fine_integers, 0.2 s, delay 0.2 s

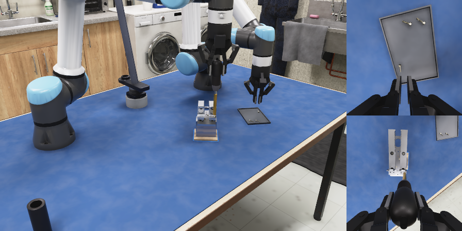R 466 10 279, -3 2 -100, 71 71 -1, 35. L 428 334 67, 0 0 -100, -75 -66 0, 10. Camera 1119 -760 592, -68 59 -44, 66 75 -1
46637,995,27878,-11909,-28701,-84,3497,42750,33384,6743,-28615,12915,-28,992

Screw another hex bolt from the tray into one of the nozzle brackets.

46638,1012,27523,-11918,-28733,-70,0,42754,33384,6749,-28618,12914,-18,996
